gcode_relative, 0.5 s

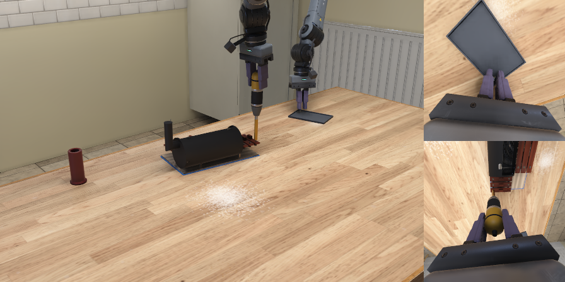R 396 -145 240, 0 12 -99, -100 0 0, 35. L 222 279 31, 13 -7 -99, -55 -84 -1, 12. Base. Camera 1435 -1183 647, -71 59 -38, 64 77 -1

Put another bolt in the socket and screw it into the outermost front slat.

T1 G91 G1 X-0.6 Y-0.1 Z-2.8 A0.0 B0.0 C0.0 S0.0
T2 G91 G1 X0.0 Y0.0 Z-0.5
